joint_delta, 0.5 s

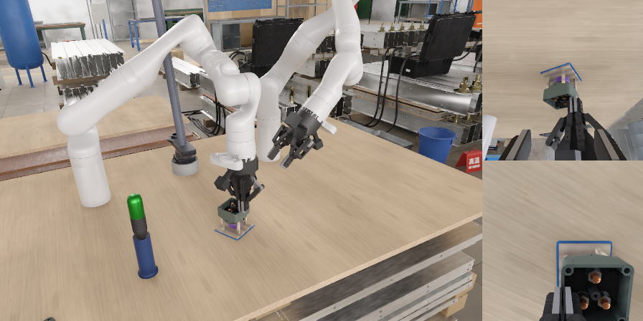R joints 77 60 71 89 -58 75 -60, 453 20 95, 0 0 -100, -89 -46 0, 2. L joints -43 38 -53 118 -25 37 -73, 425 152 188, 1 -70 -71, 100 1 0, 60. Camera 1184 -330 605, -82 39 -43, 45 89 -3

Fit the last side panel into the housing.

R502499502499502500498516
